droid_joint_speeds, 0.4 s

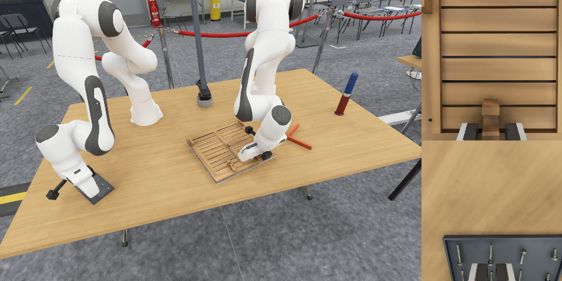R joints -9 29 -15 129 19 23 -167, 539 -591 801, 1 0 -100, -78 -62 0, 7. L joints 30 35 -6 115 21 48 23, 543 114 796, -33 -9 -94, -26 97 0, 26. Camera 1155 -205 1467, -74 14 -65, 23 97 -5

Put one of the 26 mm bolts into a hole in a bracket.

[0.00, 0.08, 0.02, -0.02, 0.02, -0.05, 0.04, 0.89, 0.01, -0.07, -0.01, 0.01, -0.02, 0.05, 0.03, 0.68]
